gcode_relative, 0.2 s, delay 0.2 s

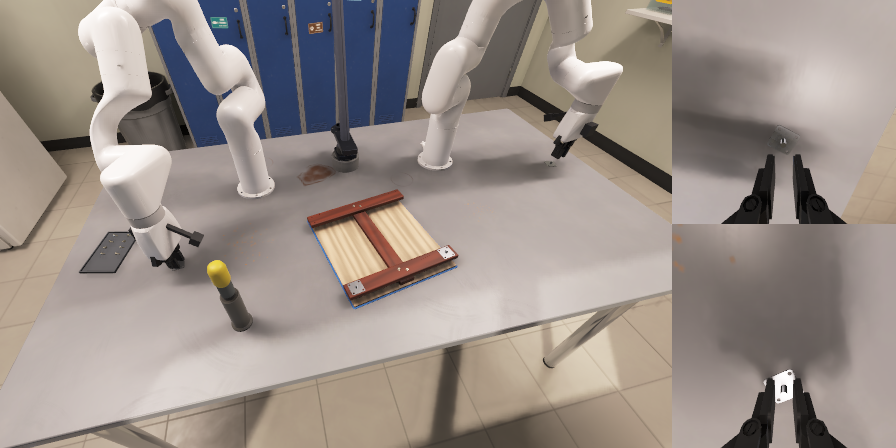R 348 -551 30, -1 0 -100, 95 -31 0, 18. L 185 736 62, 0 0 -100, -21 98 0, 18. Camera 940 -231 658, -69 14 -71, 22 98 -2

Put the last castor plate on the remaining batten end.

T1 G91 G1 X0.0 Y0.0 Z0.0 A0.0 B0.0 C0.0 S0.0
T2 G91 G1 X-0.5 Y-0.2 Z-7.1
